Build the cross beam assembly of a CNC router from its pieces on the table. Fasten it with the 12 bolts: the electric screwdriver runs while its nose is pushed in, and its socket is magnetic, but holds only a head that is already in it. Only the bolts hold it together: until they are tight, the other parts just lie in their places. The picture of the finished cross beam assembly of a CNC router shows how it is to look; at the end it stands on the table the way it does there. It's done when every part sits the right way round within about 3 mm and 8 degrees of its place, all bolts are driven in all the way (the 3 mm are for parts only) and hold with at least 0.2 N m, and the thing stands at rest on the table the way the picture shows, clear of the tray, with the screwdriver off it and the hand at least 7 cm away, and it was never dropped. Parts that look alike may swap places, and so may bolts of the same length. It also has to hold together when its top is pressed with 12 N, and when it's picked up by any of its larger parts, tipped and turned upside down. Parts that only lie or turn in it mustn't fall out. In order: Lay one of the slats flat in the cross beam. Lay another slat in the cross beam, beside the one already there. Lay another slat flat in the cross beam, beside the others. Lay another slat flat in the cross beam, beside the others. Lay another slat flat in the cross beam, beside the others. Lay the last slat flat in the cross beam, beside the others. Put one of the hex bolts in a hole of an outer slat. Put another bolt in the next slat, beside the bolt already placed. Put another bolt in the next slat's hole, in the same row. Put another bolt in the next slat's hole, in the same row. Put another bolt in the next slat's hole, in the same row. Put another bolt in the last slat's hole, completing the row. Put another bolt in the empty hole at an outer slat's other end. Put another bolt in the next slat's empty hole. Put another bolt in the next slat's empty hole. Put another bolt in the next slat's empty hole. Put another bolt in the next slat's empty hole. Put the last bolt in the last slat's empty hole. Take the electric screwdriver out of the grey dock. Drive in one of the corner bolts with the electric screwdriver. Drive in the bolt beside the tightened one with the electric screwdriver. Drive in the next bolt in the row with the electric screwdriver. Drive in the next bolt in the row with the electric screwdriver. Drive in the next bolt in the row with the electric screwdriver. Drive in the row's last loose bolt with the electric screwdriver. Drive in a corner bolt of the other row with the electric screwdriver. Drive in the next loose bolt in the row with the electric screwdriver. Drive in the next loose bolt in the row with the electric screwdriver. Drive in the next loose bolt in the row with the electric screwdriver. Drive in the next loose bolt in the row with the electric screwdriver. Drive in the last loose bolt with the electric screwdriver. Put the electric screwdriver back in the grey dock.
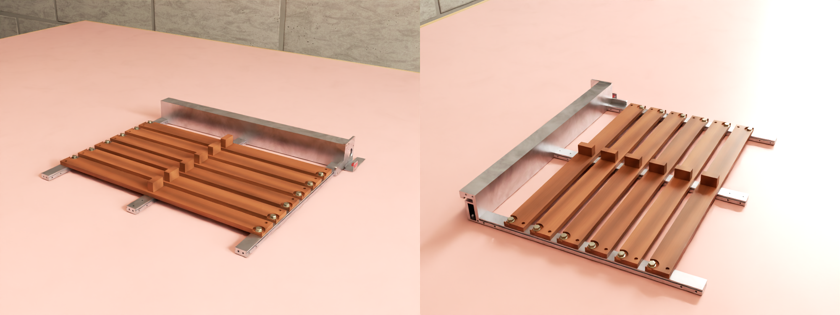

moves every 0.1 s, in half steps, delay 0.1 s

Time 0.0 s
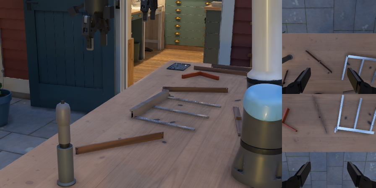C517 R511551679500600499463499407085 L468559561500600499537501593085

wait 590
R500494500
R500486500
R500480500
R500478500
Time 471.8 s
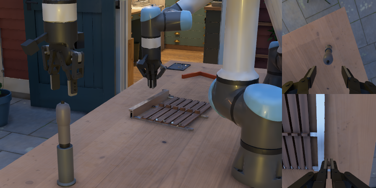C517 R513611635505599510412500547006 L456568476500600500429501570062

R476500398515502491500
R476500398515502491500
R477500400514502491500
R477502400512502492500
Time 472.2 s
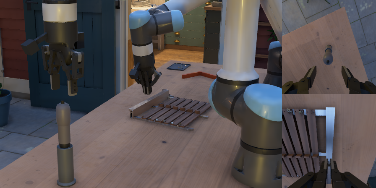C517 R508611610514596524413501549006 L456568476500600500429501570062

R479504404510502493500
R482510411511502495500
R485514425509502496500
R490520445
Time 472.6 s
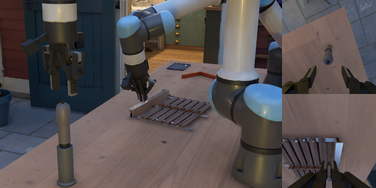C517 R504612591518593532413500550006 L456568476500600500429501570062

R493526466501500497500
R495526485
R498520496 L500500500
R500510500
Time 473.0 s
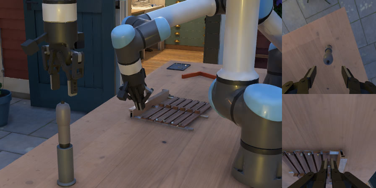C517 R502616584520592533413501550006 L456568476500600500429500570062

hold
R500500500
hold
R500500500
hold
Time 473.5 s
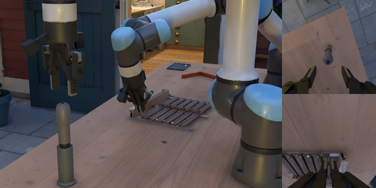C517 R502618584520592533413501550006 L456568476500600500429500570062

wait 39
R500504500
R502508499
R502512499
R502512499
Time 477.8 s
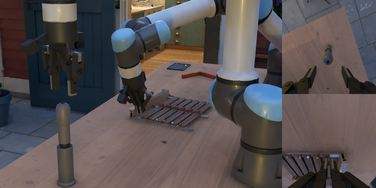C517 R503619584520592533413501550006 L456568476500600500429500570062

R500512500
R500512500
R502510499
R502506499
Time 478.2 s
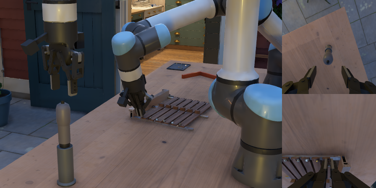C517 R503621584520592533413501550006 L456568476500600500429500570062

R500504500
R500504500
R500504500
hold
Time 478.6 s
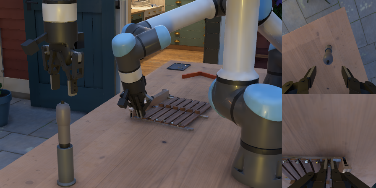C517 R503622584520592533413501550006 L456568476500600500429500570062

R500502500
R500502500
R500504500
hold
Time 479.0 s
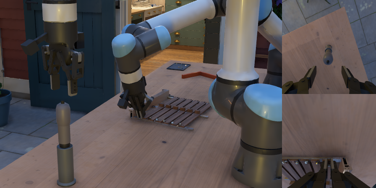C517 R503623584520592533413501550006 L456568476500600500429500570062

R500504500
R500504500
hold
hold
